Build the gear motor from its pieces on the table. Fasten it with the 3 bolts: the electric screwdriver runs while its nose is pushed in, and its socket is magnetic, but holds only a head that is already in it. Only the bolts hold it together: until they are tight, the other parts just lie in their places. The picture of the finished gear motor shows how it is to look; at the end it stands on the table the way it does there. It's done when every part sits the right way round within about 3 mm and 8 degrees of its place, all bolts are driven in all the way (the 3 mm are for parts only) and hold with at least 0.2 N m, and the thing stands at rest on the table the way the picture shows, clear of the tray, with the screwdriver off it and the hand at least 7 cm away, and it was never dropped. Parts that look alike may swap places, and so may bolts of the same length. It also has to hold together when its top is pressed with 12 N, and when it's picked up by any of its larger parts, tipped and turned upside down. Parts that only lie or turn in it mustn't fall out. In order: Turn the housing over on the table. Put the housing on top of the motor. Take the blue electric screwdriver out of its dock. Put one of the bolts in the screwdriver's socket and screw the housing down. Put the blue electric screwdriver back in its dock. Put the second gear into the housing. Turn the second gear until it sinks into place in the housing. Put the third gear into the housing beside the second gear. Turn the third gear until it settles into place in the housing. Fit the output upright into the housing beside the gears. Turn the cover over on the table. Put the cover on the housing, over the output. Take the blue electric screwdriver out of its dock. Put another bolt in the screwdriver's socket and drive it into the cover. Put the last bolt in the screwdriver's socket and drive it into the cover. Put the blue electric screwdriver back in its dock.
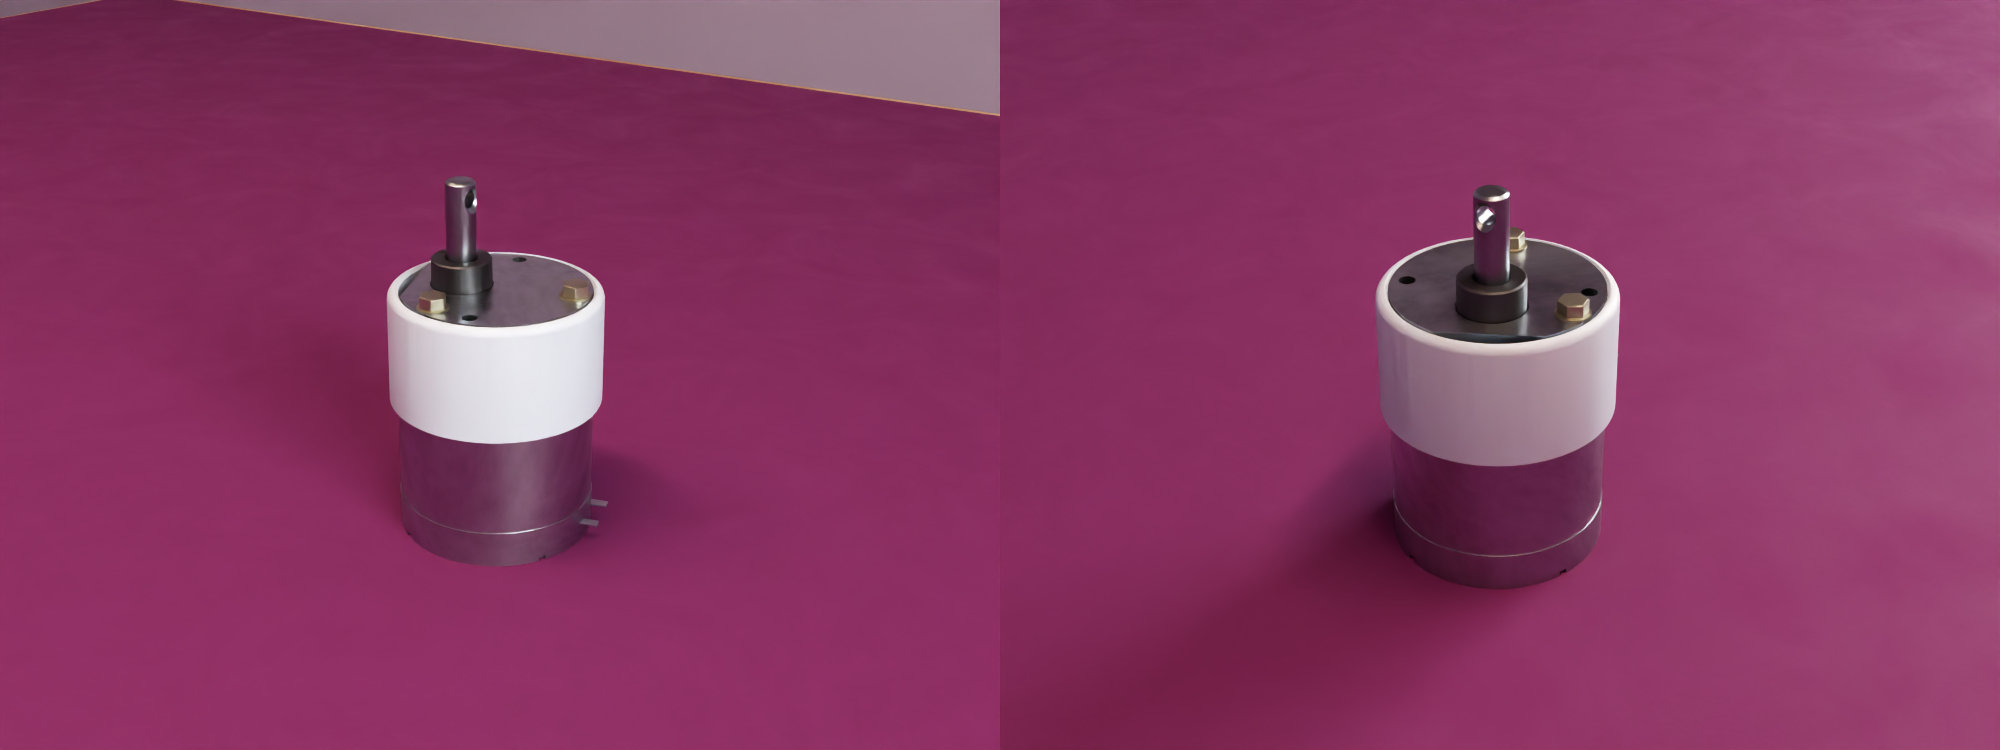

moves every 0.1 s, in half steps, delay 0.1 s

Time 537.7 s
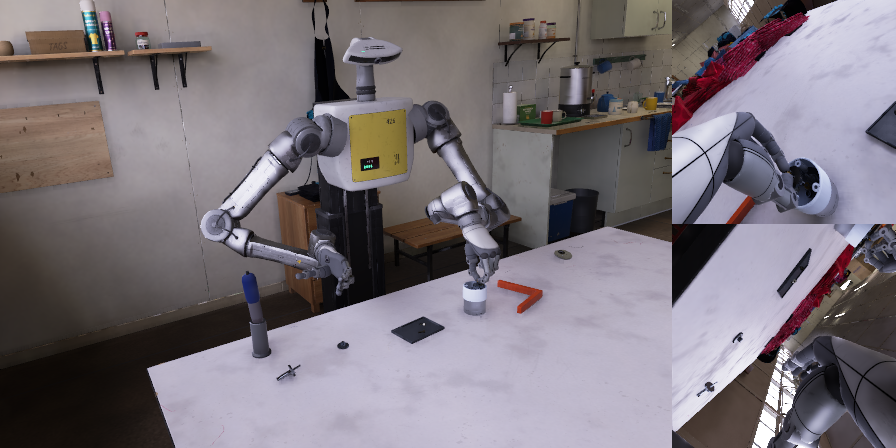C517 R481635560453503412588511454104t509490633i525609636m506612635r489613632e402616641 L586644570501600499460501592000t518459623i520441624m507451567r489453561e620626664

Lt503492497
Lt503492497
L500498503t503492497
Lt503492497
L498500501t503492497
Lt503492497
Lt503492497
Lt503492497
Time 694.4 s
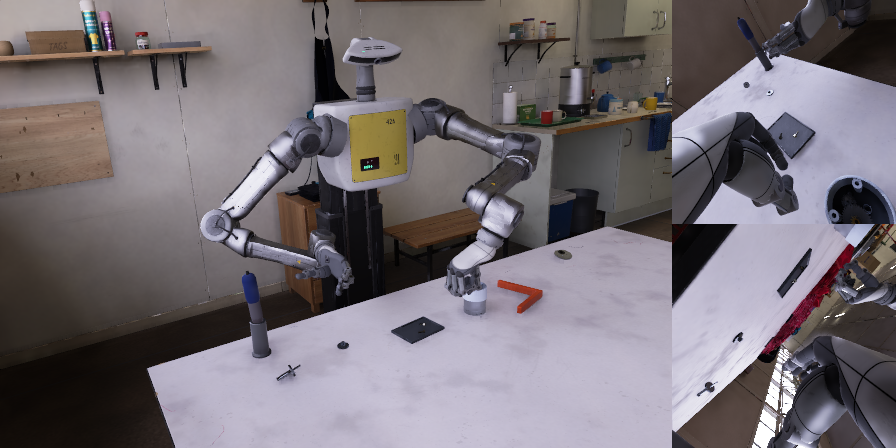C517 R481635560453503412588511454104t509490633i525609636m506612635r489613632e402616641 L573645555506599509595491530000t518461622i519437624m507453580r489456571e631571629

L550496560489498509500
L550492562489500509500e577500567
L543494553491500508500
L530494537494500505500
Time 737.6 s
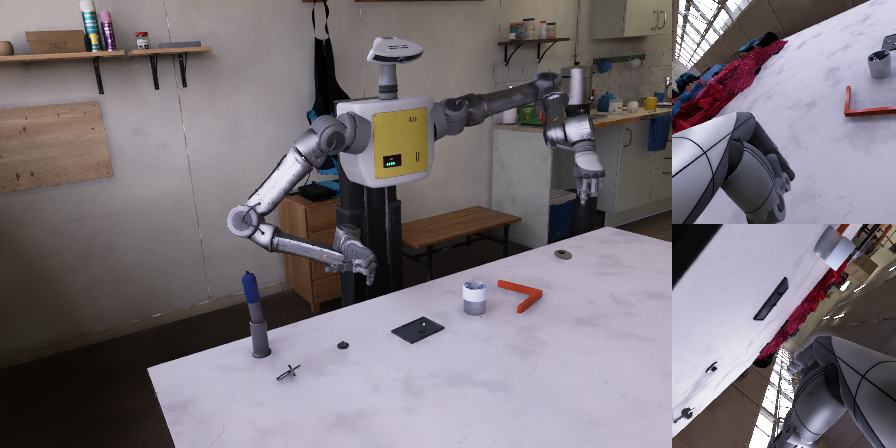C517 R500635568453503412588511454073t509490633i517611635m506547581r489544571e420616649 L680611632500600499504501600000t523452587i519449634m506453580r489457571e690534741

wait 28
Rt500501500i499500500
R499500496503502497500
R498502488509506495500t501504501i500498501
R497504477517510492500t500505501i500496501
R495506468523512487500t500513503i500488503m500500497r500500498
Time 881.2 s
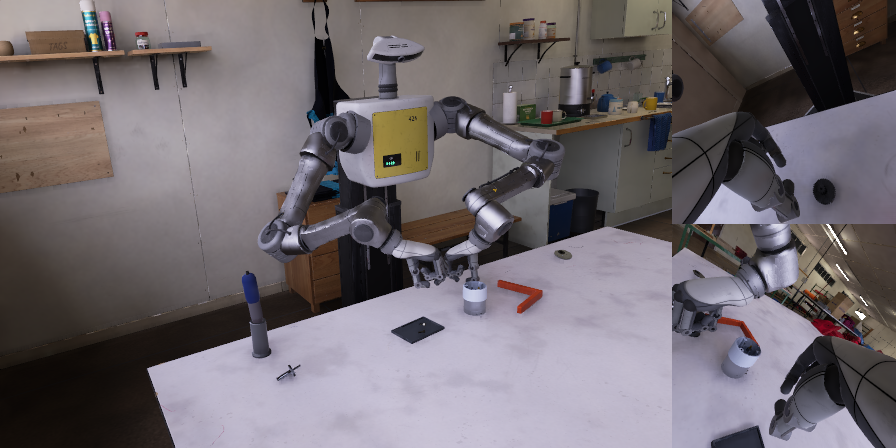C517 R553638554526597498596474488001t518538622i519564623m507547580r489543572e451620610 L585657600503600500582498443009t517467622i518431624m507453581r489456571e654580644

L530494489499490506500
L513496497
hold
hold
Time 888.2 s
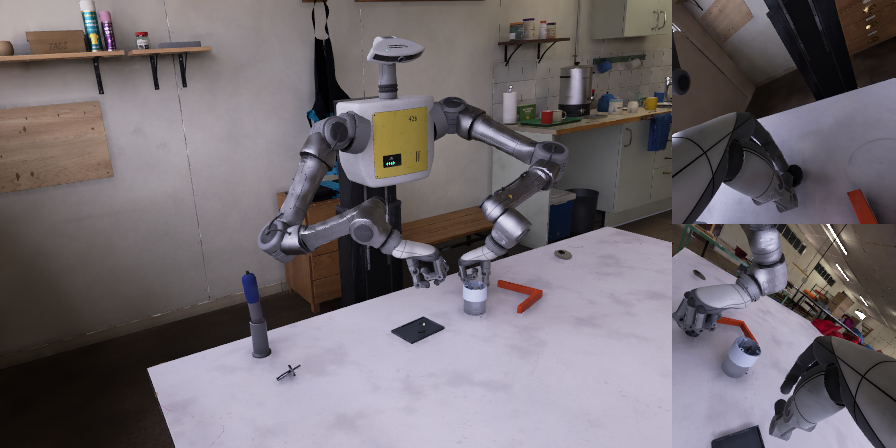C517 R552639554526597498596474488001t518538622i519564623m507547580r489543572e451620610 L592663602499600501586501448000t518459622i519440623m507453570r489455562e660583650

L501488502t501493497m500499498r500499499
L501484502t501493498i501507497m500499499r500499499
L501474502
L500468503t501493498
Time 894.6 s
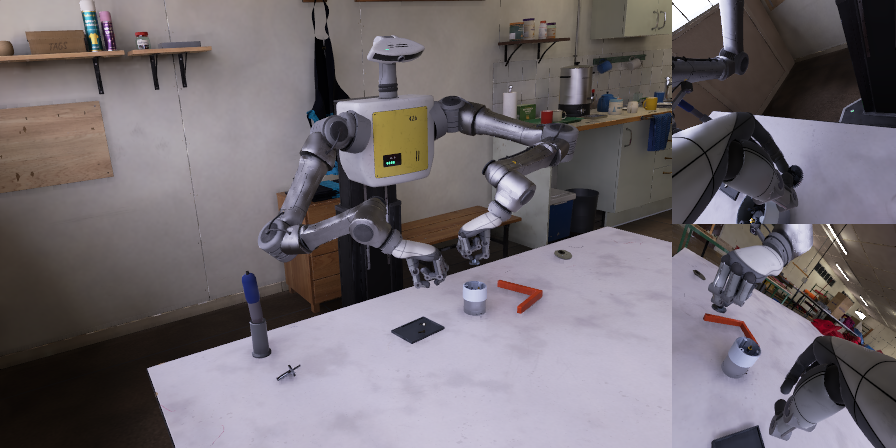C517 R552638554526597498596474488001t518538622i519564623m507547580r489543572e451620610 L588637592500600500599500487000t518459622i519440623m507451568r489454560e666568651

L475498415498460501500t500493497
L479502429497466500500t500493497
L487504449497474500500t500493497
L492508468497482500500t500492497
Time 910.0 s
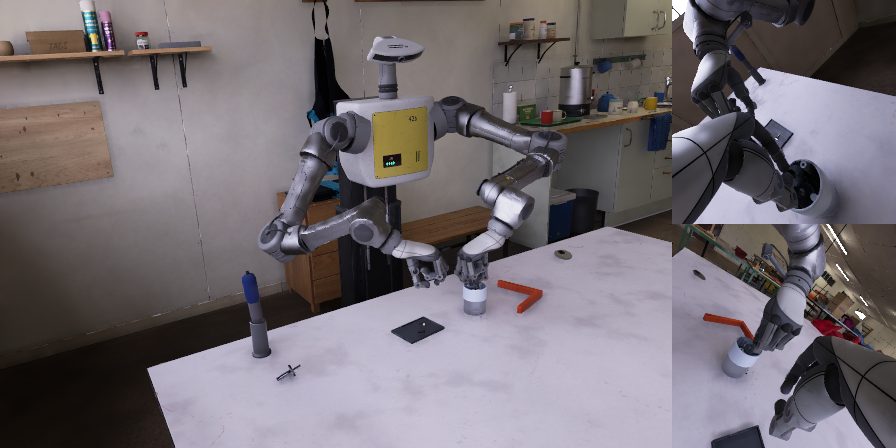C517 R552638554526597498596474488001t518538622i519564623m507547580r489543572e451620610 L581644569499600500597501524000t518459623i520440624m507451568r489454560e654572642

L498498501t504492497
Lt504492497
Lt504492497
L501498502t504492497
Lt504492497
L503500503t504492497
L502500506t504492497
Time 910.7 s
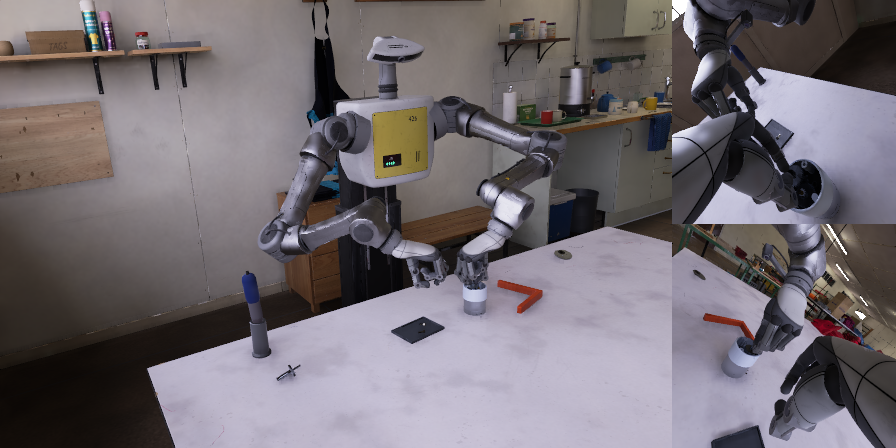C517 R552638554526597498596474488001t518538622i519564623m507547580r489543572e451620610 L581644569499600500597501524000t518459623i520440624m507451568r489454560e654573641

L502500506t504492497
L499500506t504492497
Lt504492497
L498498504t504492497
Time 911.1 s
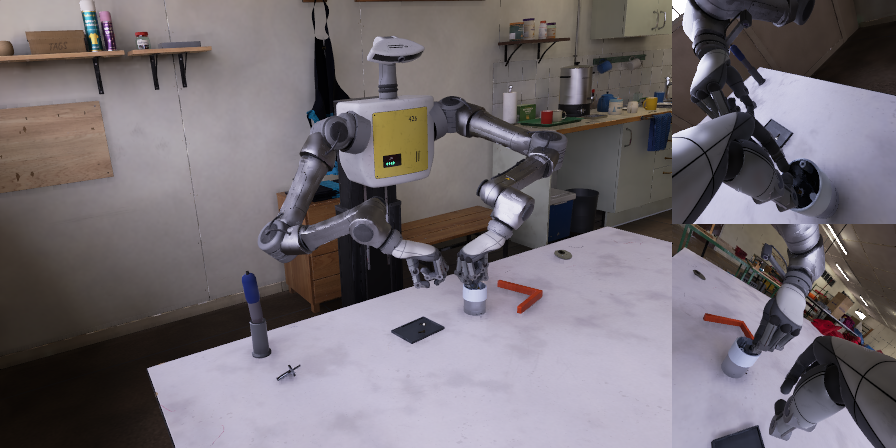C517 R552638554526597498596474488001t518538622i519564623m507547580r489543572e451620610 L581645569499600500597501524000t518459623i520440624m507451568r489454560e654573642

L498498501t504492497
L500498500t504492497
L500498500t504492497
L501498502t504492497
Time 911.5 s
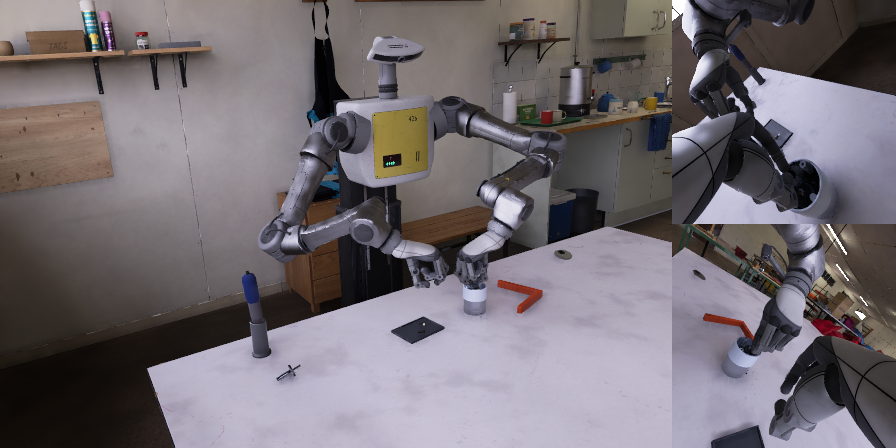C517 R552638554526597498596474488001t518538622i519564623m507547580r489543572e451620610 L581645569499600500597501524000t518459623i520440624m507451568r489454560e654573641

Lt504492497
L503498503t504492497
L501498504t504492497
Lt504492497
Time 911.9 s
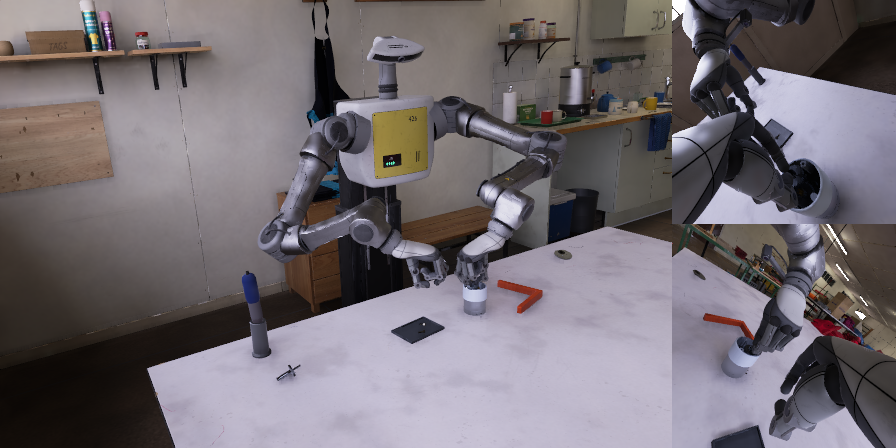C517 R552638554526597498596474488001t518538622i519564623m507547580r489543572e451620610 L581645569499600500597501524000t518459623i520440623m507451568r489454560e654573641

Lt504492497
L500500503t504492497
L500502503t504492497
Lt504492497
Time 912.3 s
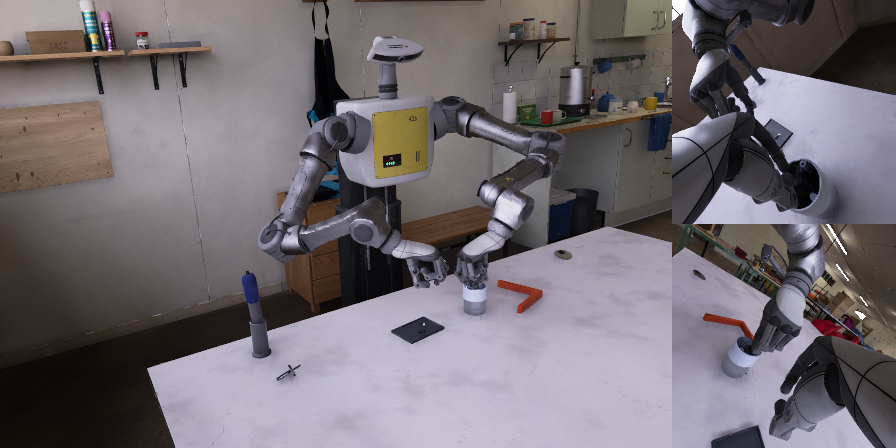C517 R552638554526597498596474488001t518538622i519564623m507547580r489543572e451620610 L581645569499600500597501524000t518458623i520440623m507451568r489454560e654573641

Lt504492497
Lt504492497
Lt504492497
Lt504492497
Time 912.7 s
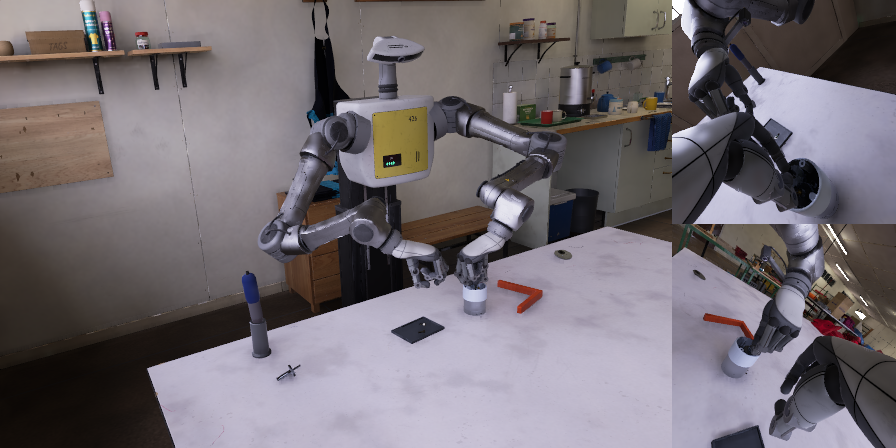C517 R552638554526597498596474488001t518538622i519564623m507547580r489543572e451620610 L581646569499600500597501524000t518459623i520440623m507451568r489454560e654573642

Lt504492497
Lt504492497
Lt504492497
L501500504t504492497
Lt504492497
Lt504492497
L501500502t504492497
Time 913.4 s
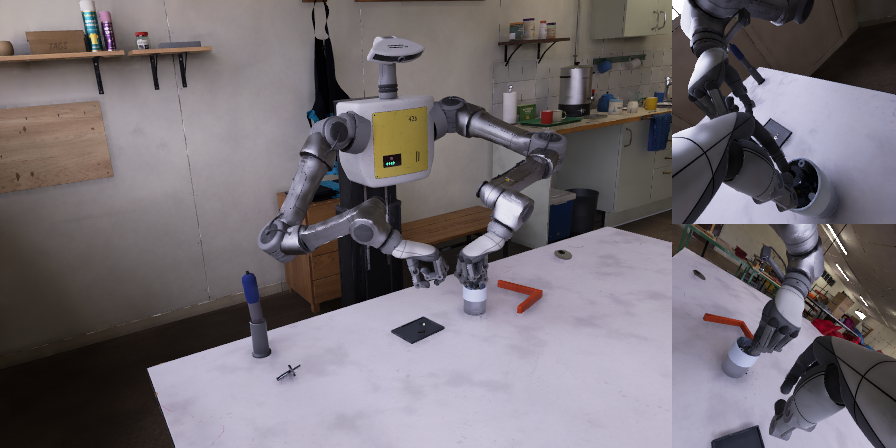C517 R552638554526597498596474488001t518538622i519564623m507547580r489543572e451620610 L581646569499600500597501524000t518459623i520440623m507451568r489454560e654573642

L501502502500496500500t504492497
L501502502500488500500t504492497
L501500504500484500500t504492497
L501498504500486500500t504492497
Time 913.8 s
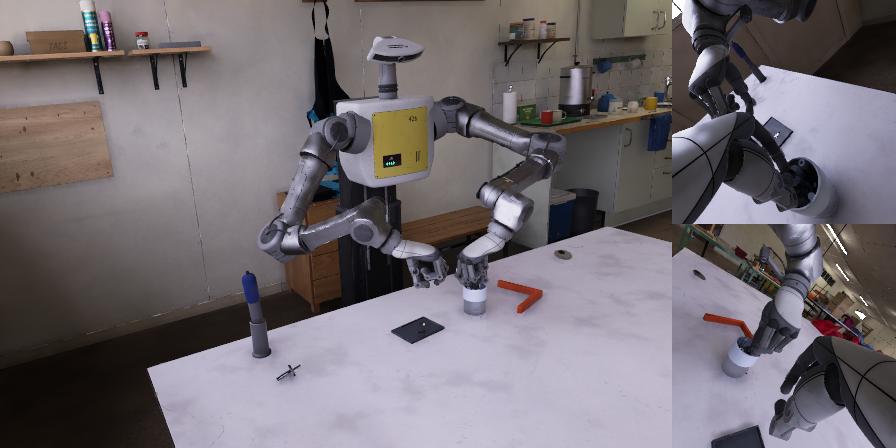C517 R552638554526597498596474488001t518538622i519564623m507547580r489543572e451620610 L581646569499600500596501528000t518459623i520441623m507451568r489454560e654574642

Lt504492497
L500498503497502500500t504492497
L500500503497510500500t504492497
L500500503500516500500t504492497
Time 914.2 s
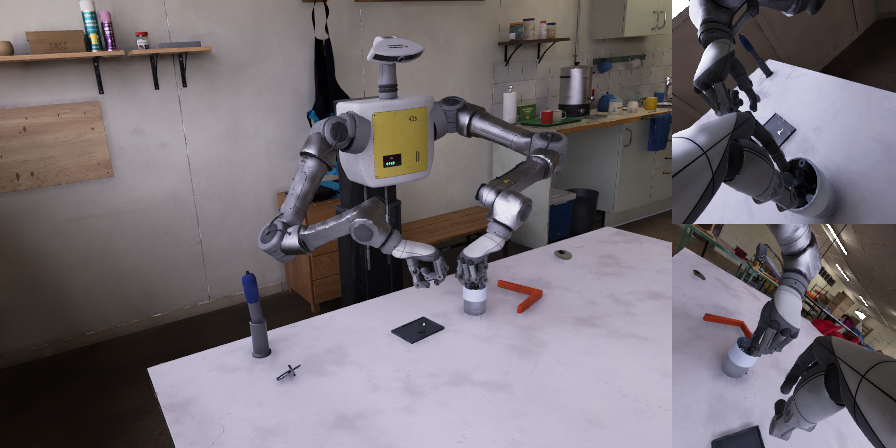C517 R552638554526597498596474488001t518538622i519564623m507547580r489543572e451620610 L581646569499600499594501533000t518458623i520440623m507451568r489454560e656573643

L500500503500520500500t504492497e482500487
L500498503500520500500t504492497
L500498503500518500500t504492497
L500498503500514500500t504492497
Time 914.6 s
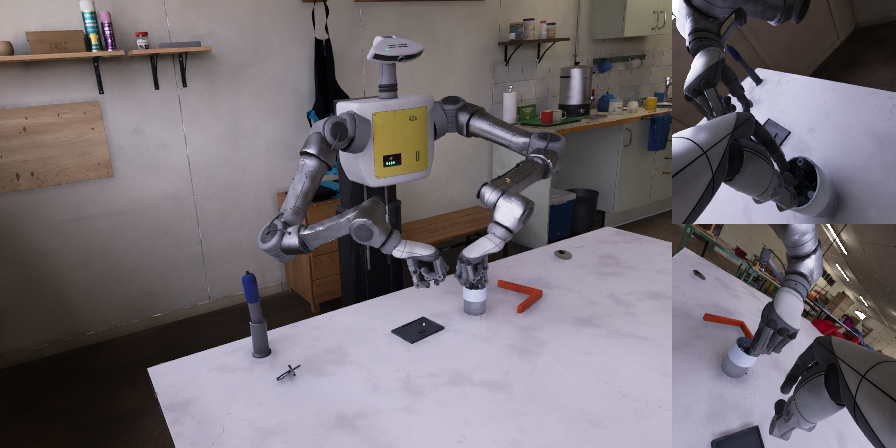C517 R552638554526597498596474488001t518538622i519564623m507547580r489543572e451620610 L581647569499600499598501521000t518458623i520440624m507451568r489454560e653573641

L500498503500506500500t504492497
L500498503500498500500t504492497
L500500503500490500500t504492497
L501500502500484500500t504492497
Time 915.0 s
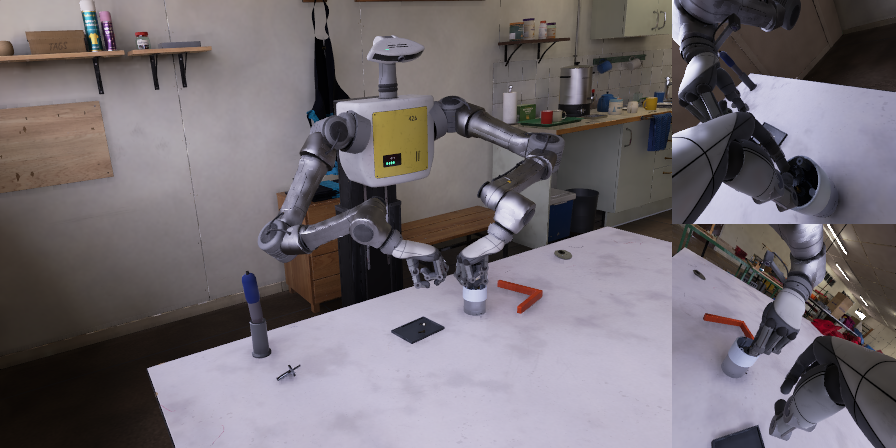C517 R552639554526597498596474488001t518538622i519564623m507547580r489543572e451620610 L581647569499600499599501516000t518458623i520440623m507451568r489454560e652574640

L503500503500480500500t504492497
L501500504500480500500t504492497
L501500504500484500500t504492497
L501500504500490500500t504492497
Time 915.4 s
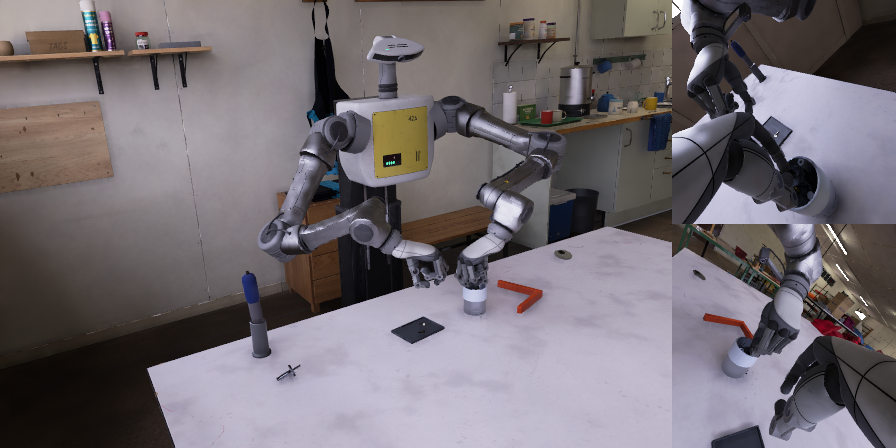C517 R552638554526597498596474488001t518538622i519564623m507547580r489543572e451620610 L581647569499600500596501528000t518458623i520441623m507451568r489454560e654573642

L500500503500498500500t504492497i500507496
L500500503500510500500t504492497e492498493
L498500504498516501500t505492497i501508496
L498500504498516501500t504492497i501507497
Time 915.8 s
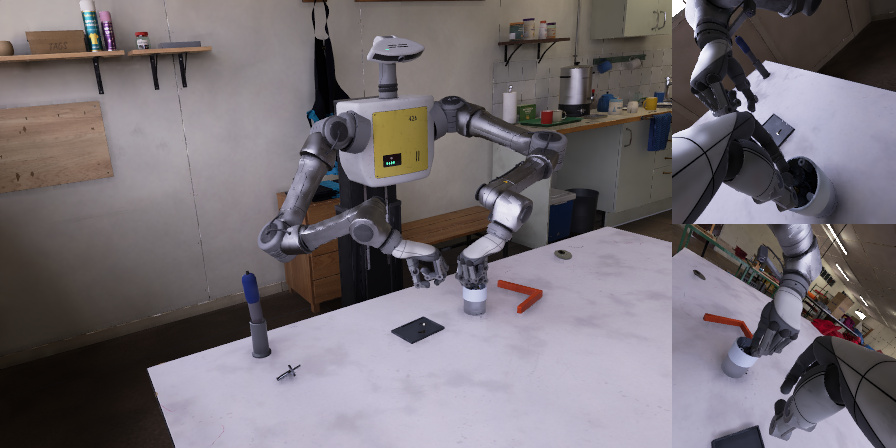C517 R552638554526597498596474488001t518538622i519564623m507547580r489543572e451620610 L581647569499600500596501529000t518458623i519441623m507451568r489454560e654573642

L498502504500512500500t504492497
L498504504t504492497
Lt504492497
L498504504t504492497
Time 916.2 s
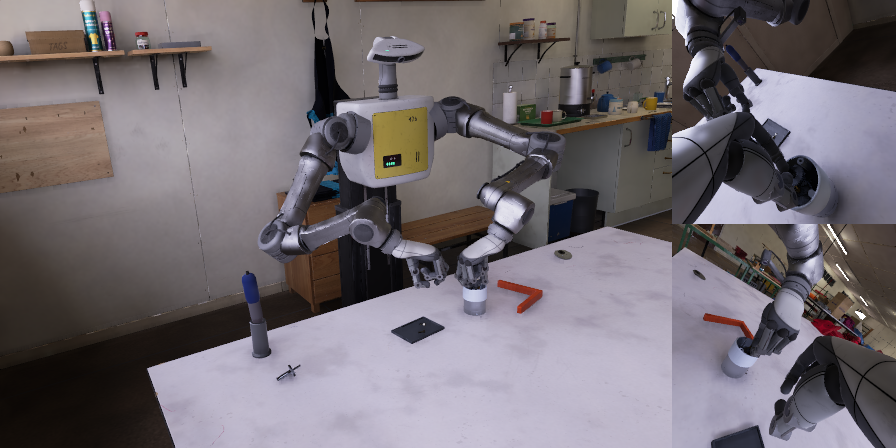C517 R552638554526597498596474488001t518538622i519564623m507547580r489543572e451621610 L581647569499600499598501521000t518458622i519441623m507451568r489454560e653573641

Lt504492497
Lt504492497
Lt504492497
Lt504492497i501506497
Lt502497499i501503499
Lt500501500i500499500
hold
Lt500501500
Lt500501500i500498500
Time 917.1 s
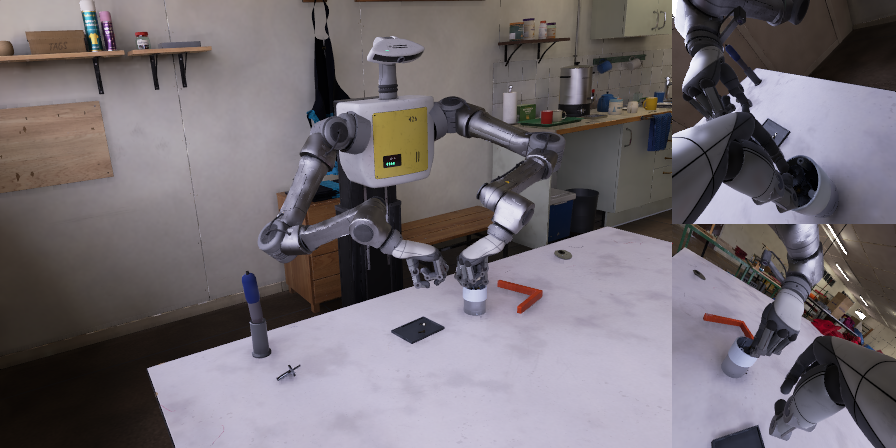C517 R552639554526597498596474488001t518538622i519564623m507547580r489543572e451621610 L581647569499600500598501521000t518460622i519441623m507451568r489454560e653573640

Lt500502500i500497500
Lt499503500i499496500
Li499496501
L500496503t500501500
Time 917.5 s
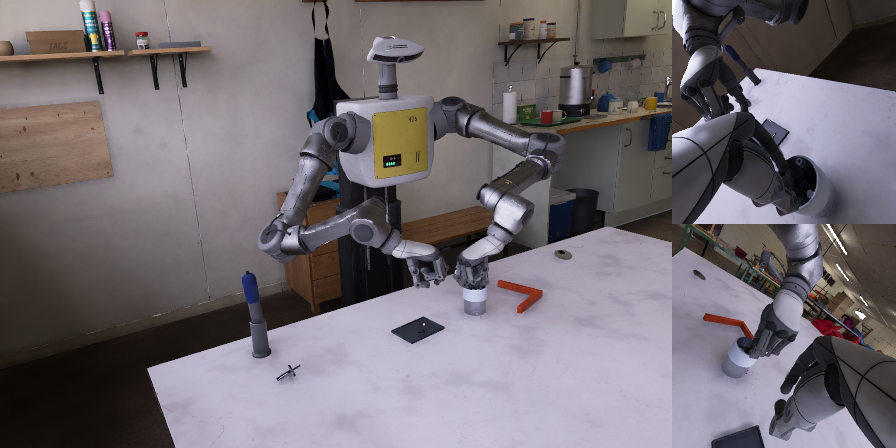C517 R552638554526597498596474488001t518538622i519564623m507547580r489543572e451621610 L581648569499600500598501521001t518462622i519439622m507451568r489454560e653574641

L500490503i499496502
L503482497
L504478489m500500501r500501501
L504478486i500501500m500501506r500502505
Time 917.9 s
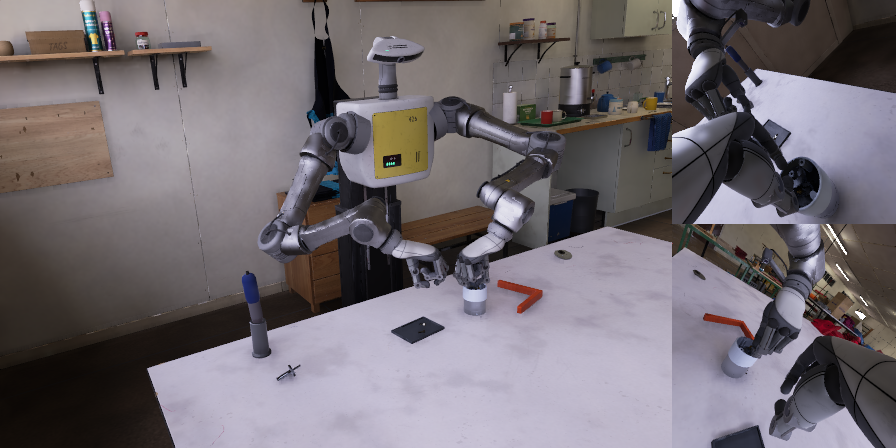C517 R552638554526597498596474488001t518538622i519564623m507547580r489543572e451621610 L581646568499600500598501521003t517463622i518435624m507451568r489454560e653573641

L503482485r500501506
L503488487m500500506r500500507
Lm500500503r500501506
hold
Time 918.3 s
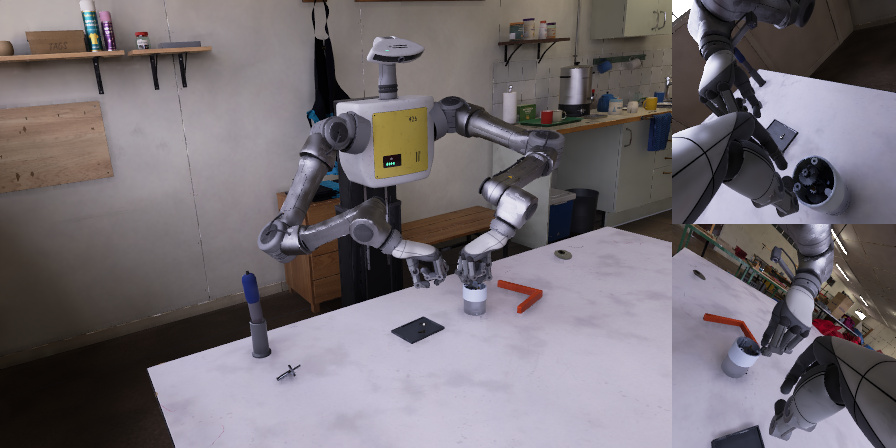C517 R552638554526597498596474488001t518538622i519564623m507547580r489543572e451621610 L582643565499600500598501521002t517463622i519436624m507452574r489455567e651571639

Lm499500502r500501503
Lm499500502
Lm500500502
Lm500500502
Lm500500502
Lm500500502
Lm500500502
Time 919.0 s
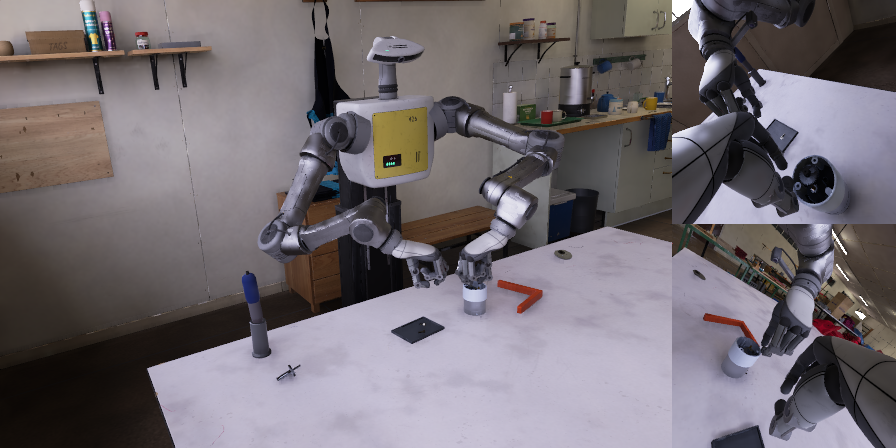C517 R552638554526597498596474488001t518538622i519564623m507547580r489543572e451621610 L582643565499600500598501521002t517463622i519436624m507453578r489456571e651571639

Lm500500502
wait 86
R500496503
R491490502500504503500
R479480499501508504500
R461464493502514509500
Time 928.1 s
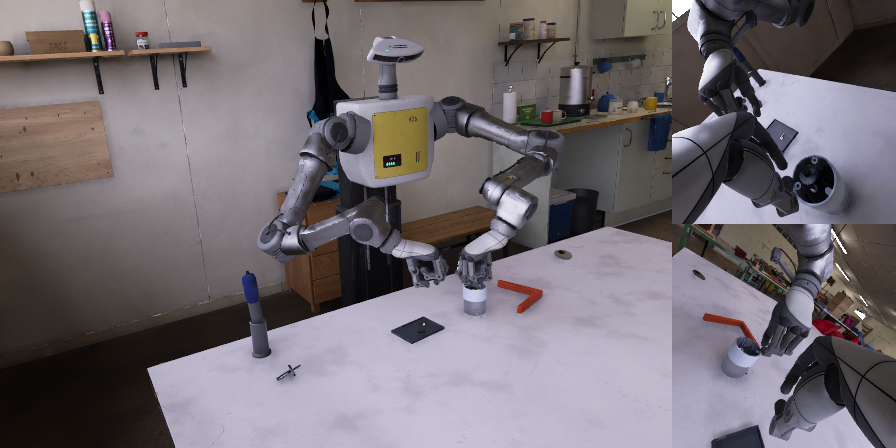C517 R552638554525597498596475487001t518538622i519564623m507547580r489543572e450620610 L582643565499600500598501521002t517463622i519436624m507453580r489456571e651571639

R446450490502520512500
R432440485503524516500
R425436483505528516500
R422434483507530518500
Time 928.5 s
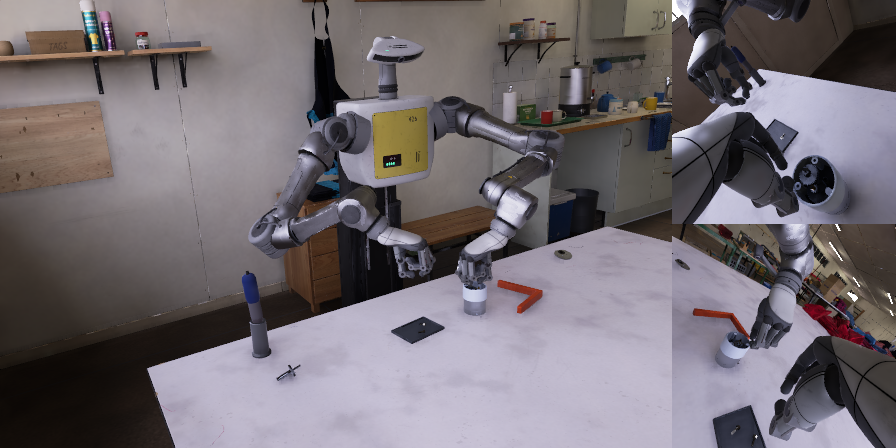C517 R540629551517598496595483474001t518538622i519564623m507547580r489543572e444615609 L582643565499600500598501521002t517463622i519436624m507453580r489456571e651571639

R422436486507530518500e467452485
R427440489507526515500
R438450490507522512500
R455464492506516511500
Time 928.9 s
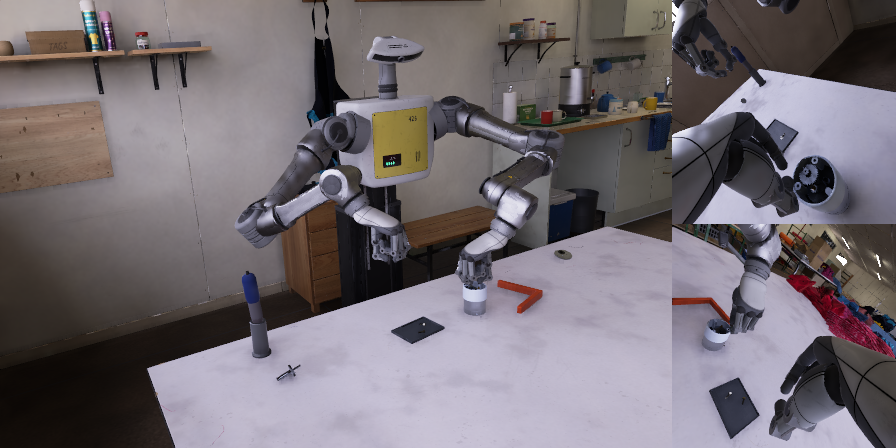C517 R524616547506600498589494455001t518538622i519564623m507547580r489543572e436605607 L582643565499600500598501521002t517463622i519436624m507453580r489456571e651571639

R472478494503510507500
R486488498
hold
hold
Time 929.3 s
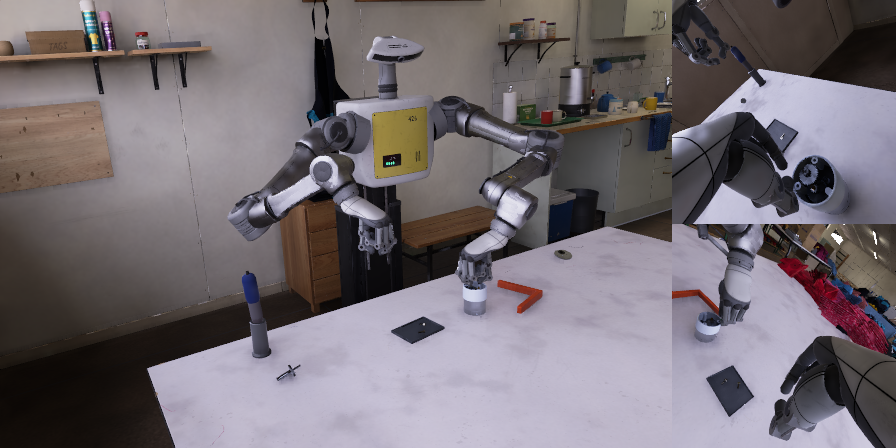C517 R517611546501600501585500447001t518538622i519564623m507547580r489543572e432600606 L582643565499600500598501521002t517463622i519436624m507453580r489456571e651571639

hold
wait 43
L501498504500498500500
L502498506500488500500
L502498509500476500500
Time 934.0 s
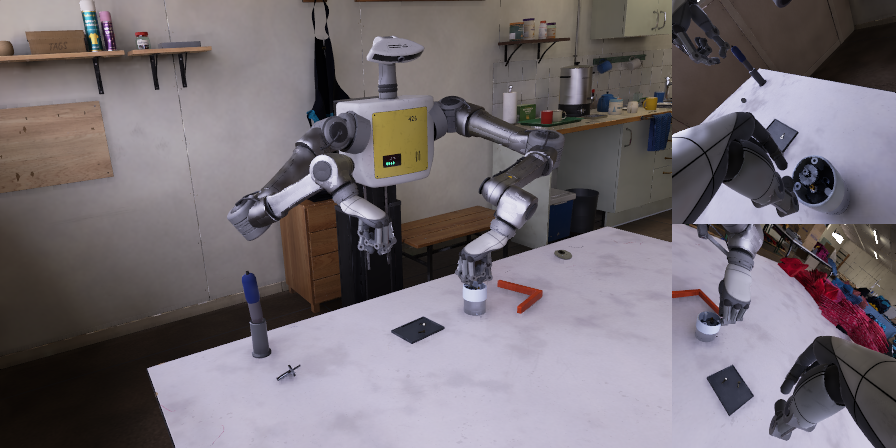C517 R517611546501600501585500447001t518538622i519564623m507547580r489543572e432600606 L582643565499600500597501522002t517463622i519436624m507453580r489456571e651571639

L500498510497468500500
L499498511497464500500e523484512
L500496513498462501500
L500496513500460500500
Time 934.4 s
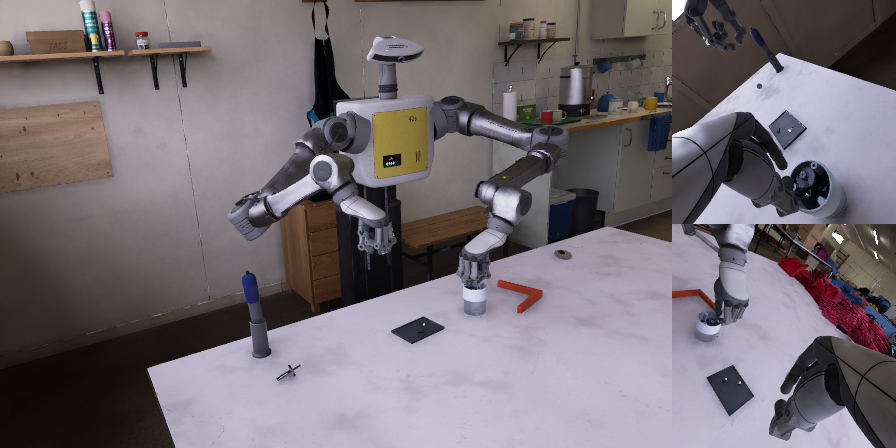C517 R517611546501600501585500447001t518538622i519564623m507547580r489543572e432600606 L582643567500600499590500544002t517463622i519436624m507453580r489456571e656569642

L500498513500460500500
L500498513498460501500
L502500512498456501500
L502500512498452501500
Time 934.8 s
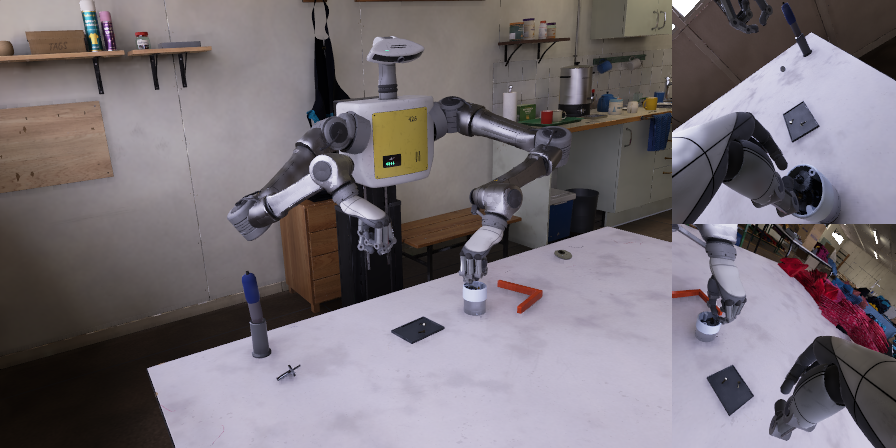C517 R517611546501600501585500447001t518538622i519564623m507547580r489543572e432600606 L582643568500600499573501568002t517463622i519436624m507453580r489456571e660571645

L499498511500446500500
L500498510500442500500
L499498506499438498500
L501500504499436498500
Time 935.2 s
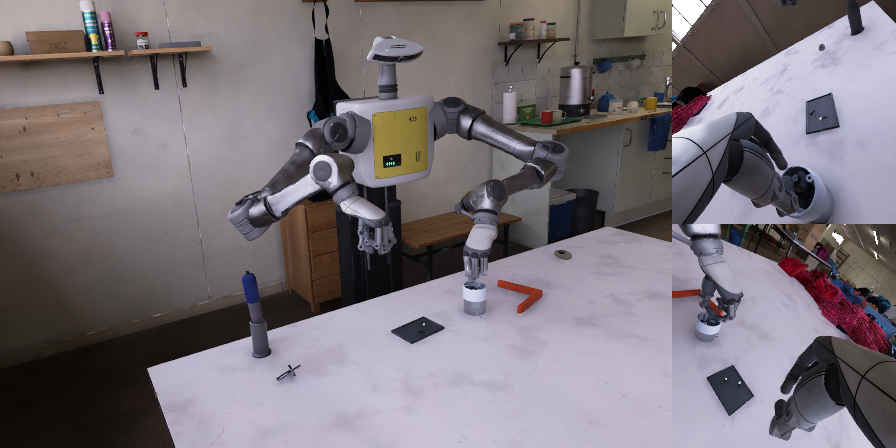C517 R517611546501600501585500447001t518538622i519564623m507547580r489543572e432600606 L581642570500600499541501591002t517463622i519436624m507453580r489456571e660582650

L501500504499436498500
L501500504499436498500
L499500506502434499500
L499500506502434499500e445532480
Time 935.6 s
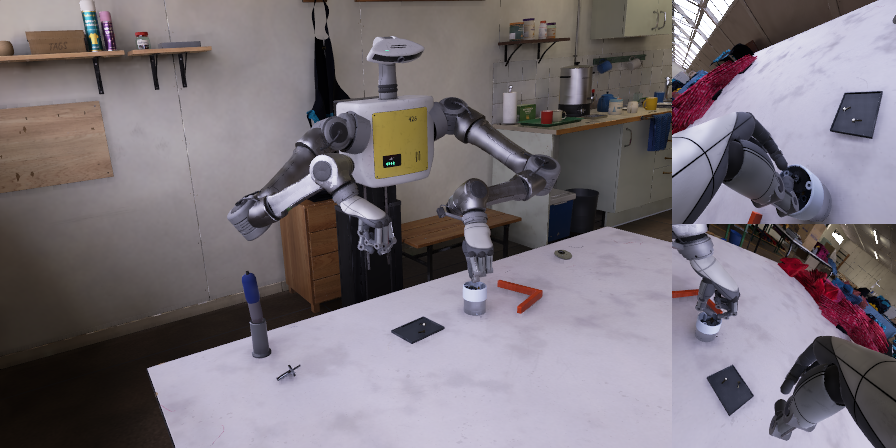C517 R517611546501600501585500447001t518538622i519564623m507547580r489543572e432600606 L581642570500600499497501600002t517463622i519436624m507453580r489456571e654593651

L498500507500436497500
L497500505500436497500
L498500504500436497500e433524477
L498500504502442499500e446502471
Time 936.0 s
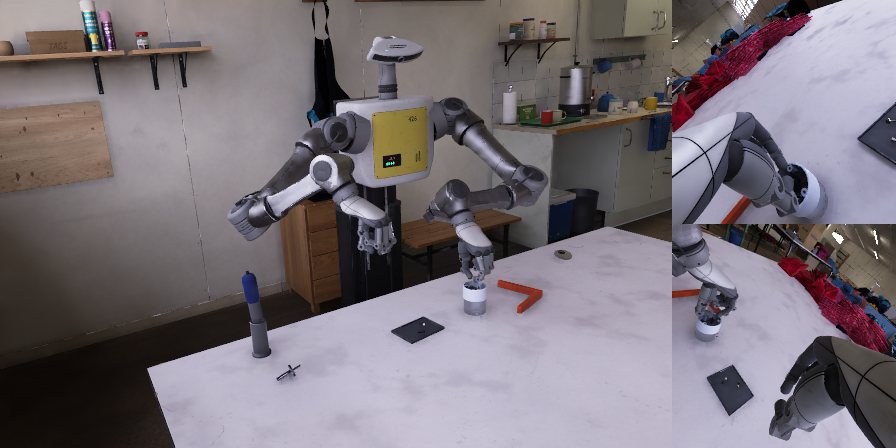C517 R517611546501600501585500447001t518538622i519564623m507547580r489543572e432600606 L581642570500600499452501588002t517463622i519436624m507453580r489456571e643600647

L498498504502456499500e465482469
L499498506503470497500e479476473
hold
hold
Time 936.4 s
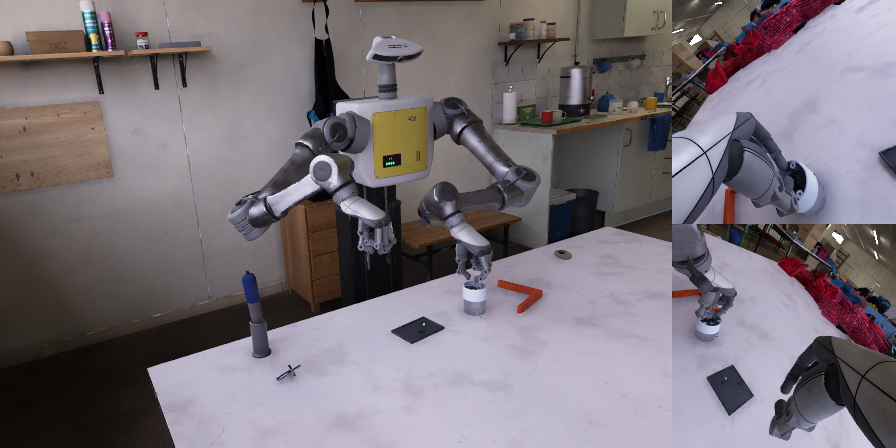C517 R517611546501600501585500447001t518538622i519564623m507547580r489543572e432600606 L581642570501600500429501570002t517463622i519436624m507453580r489456571e635599642

hold
L501498502499500498500
hold
L500498503500500500500
hold
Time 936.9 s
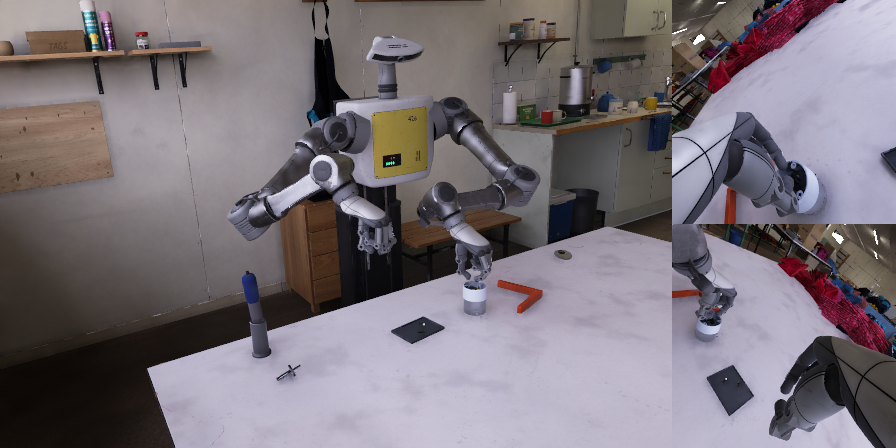C517 R517611546501600501585500447001t518538622i519564623m507547580r489543572e432600606 L581642570502600500429501570002t517463622i519436624m507453580r489456571e635599642

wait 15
L501500502
L503502503e503490495
L503508503e505486493
L503512503e505486493
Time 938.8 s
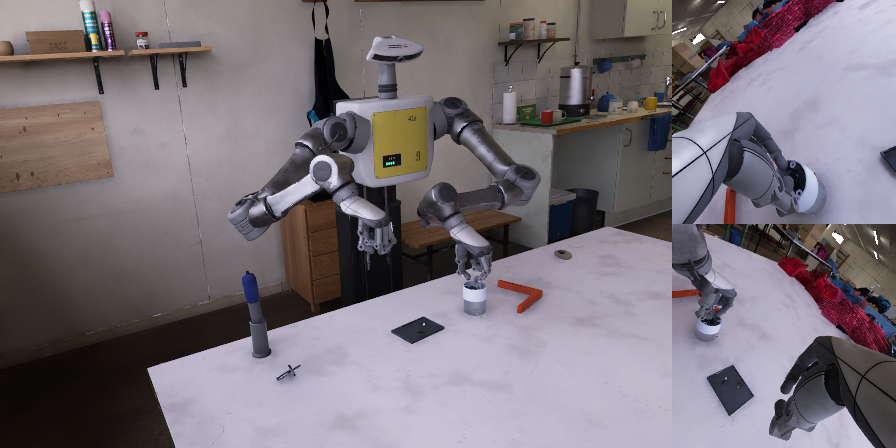C517 R517611546501600501585500447001t518538622i519564623m507547580r489543572e432600606 L581643570502600500429501570002t517463622i519436624m507453580r489456571e635598642

L501514502e503490495
L501514502
L501510502
L501508502
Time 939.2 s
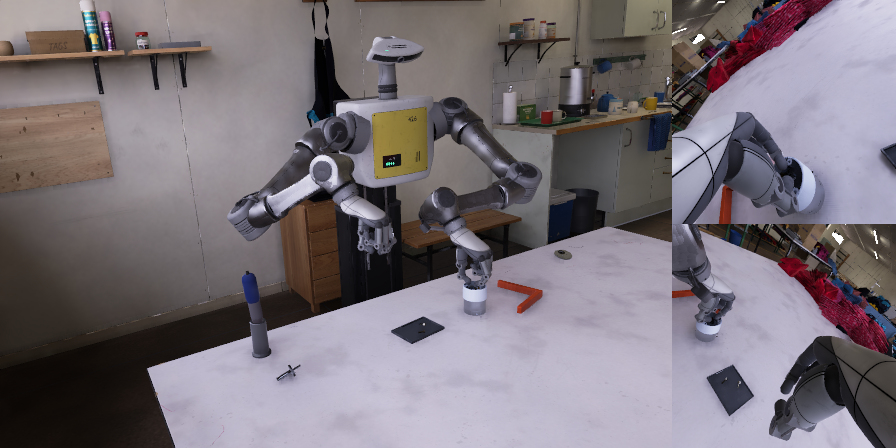C517 R517611546501600501585500447001t518538622i519564623m507547580r489543572e432600606 L581646570501600500429501570002t517463622i519436624m507453580r489456571e636596641

Lt500498500i500502500
L501502504t500498499i500502499
Lt500495498i501505497m500500498r500500498
L500500503498498501500t500493498i501507497m500500496r500500497
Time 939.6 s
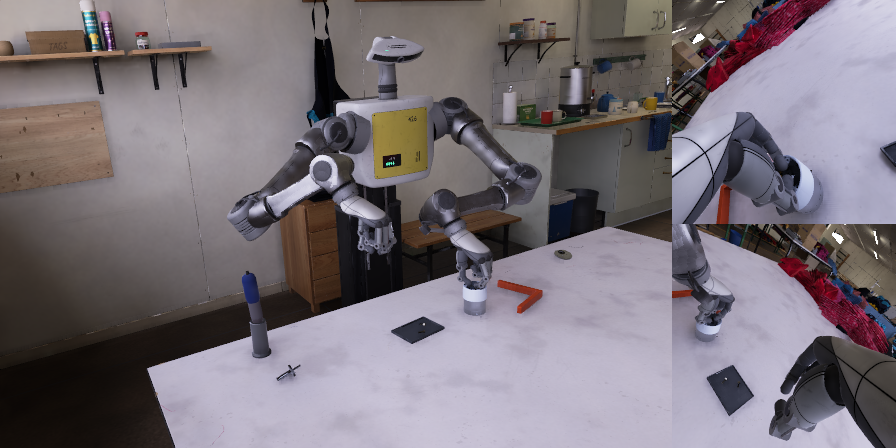C517 R517611546501600501585500447001t518538622i519564623m507547580r489543572e432600606 L581647570501600500429501570000t518461622i519437623m507453580r489456571e636597641

L501498502t500493498i501507497r500500497
Lt500494499i501505499m500500497r500500497
Lt500494498m500500497r500500497
Lt501493498i501505498m500500497r500500497
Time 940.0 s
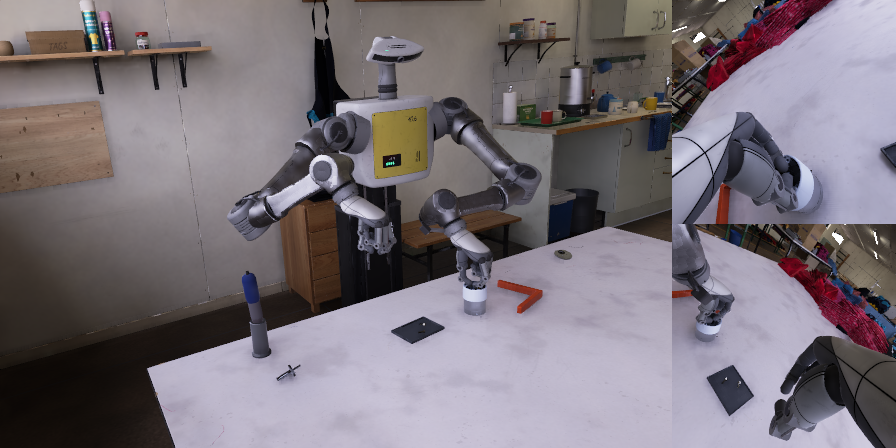C517 R517611546501600501585500447001t518538622i519564623m507547580r489543572e432600606 L581647570501600499428501570000t518459622i519440622m507453575r489456567e636597641

Li501506498m500500497r500499497
Lm500500497r500499497
Lm500500497r500499497
Lt501492497m500500497r500499497
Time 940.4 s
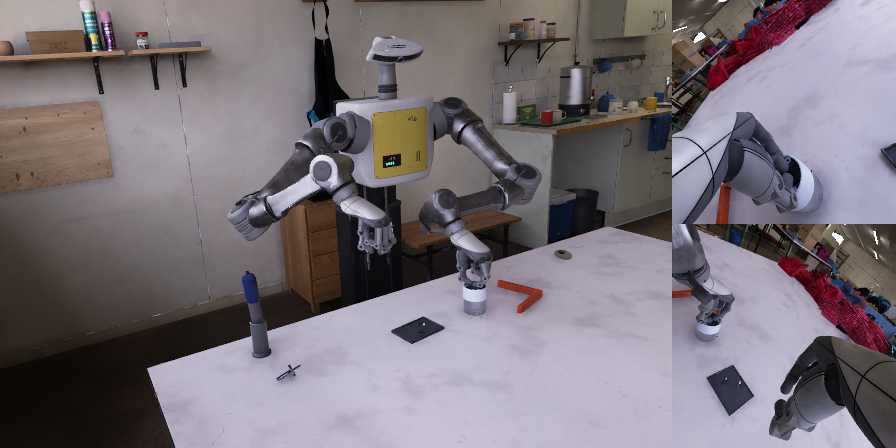C517 R517611546501600501585500447001t518538622i519564623m507547580r489543572e432600606 L581647570501600499428501570000t518460622i520441623m507453571r489455563e636597641

Lt501492497m500499497
Lt501492497r500499498
Lt501492497m500499499r500499499
Lt501492497m500499499
Lt501492497
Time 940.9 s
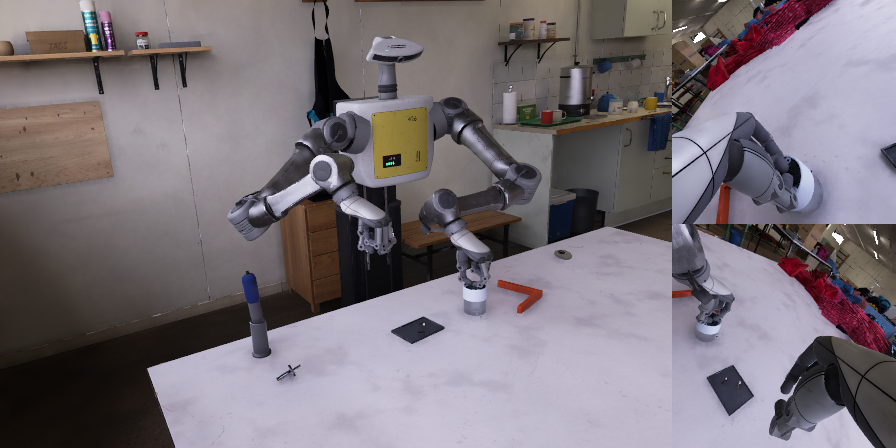C517 R517611546501600501585500447001t518538622i519564623m507547580r489543572e432600606 L581647570501600499428501570000t518460622i519441623m507452568r489454560e636597641

L500498503t501492497
Lt501492497
L501496502t501492497
L501494502t501493497
L500494503
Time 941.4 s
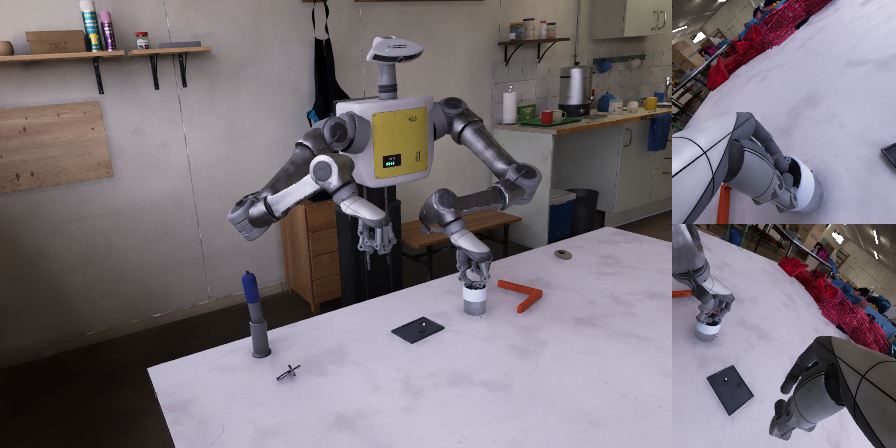C517 R517611546501600501585500447001t518538622i519564623m507547580r489543572e432600606 L581647570501600499428501570000t518459622i519441623m507451567r489453560e636597641

L500492503t501493497
Lt501492497i501507497
L500494503t501492497
L500494503t501492497
